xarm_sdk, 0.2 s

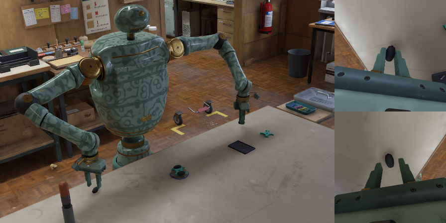R 297 -388 801, 0 0 -100, -85 -53 0, 38. L 294 529 798, 0 -1 -100, 86 -52 0, 20. Base. Camera 1682 -1003 1797, -73 54 -41, 61 79 -4
right.set_servo_cartesian([296.6, -388.0, 800.7, -180.0, 0.0, -58.3])
right.set_gripper_position(292)
left.set_servo_cartesian([293.5, 529.2, 797.7, 179.9, 0.5, 58.9])
left.set_gripper_position(154)
base.move(0.0, 0.0, 0.0)

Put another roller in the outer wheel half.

right.set_servo_cartesian([296.7, -388.0, 800.6, -180.0, 0.0, -58.3])
left.set_servo_cartesian([301.1, 504.8, 811.3, 180.4, 1.8, 63.9])
left.set_gripper_position(122)
base.move(-0.1, -0.1, 0.0)
